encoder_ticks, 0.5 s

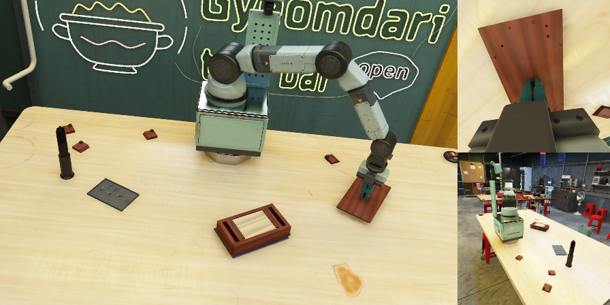R joints -69 66 -3 76 5 38 95, 223 501 796, 0 -1 -100, -51 -86 1, 7. Camera 1511 -35 1917, -79 2 -61, -4 99 9
1261,2802,2012,2914,2103,2479,3127,7

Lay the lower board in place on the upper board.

1384,2658,2085,3132,1989,2402,2815,0
